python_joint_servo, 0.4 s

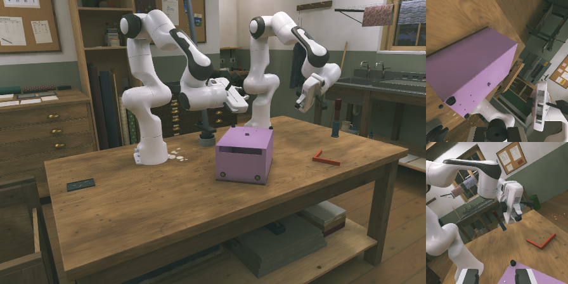R joints 11 -11 4 148 101 81 -108, 450 -66 371, 0 100 0, 87 0 -50, 36. L joints -5 -7 3 141 67 71 -11, 502 220 296, 1 -87 -50, 50 -43 75, 20. Camera 1519 -845 592, -82 48 -32, 51 86 -3
right.servo_j([0.191, -0.196, 0.063, 2.582, 1.764, 1.411, -1.883])
right.gripper.move(0.036)
left.servo_j([-0.082, -0.124, 0.054, 2.467, 1.174, 1.232, -0.187])
left.gripper.move(0.020)

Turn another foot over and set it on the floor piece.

right.servo_j([0.195, -0.196, 0.068, 2.583, 1.774, 1.403, -1.885])
left.servo_j([0.013, -0.174, 0.107, 2.532, 1.482, 1.314, -0.234])
left.gripper.move(0.015)
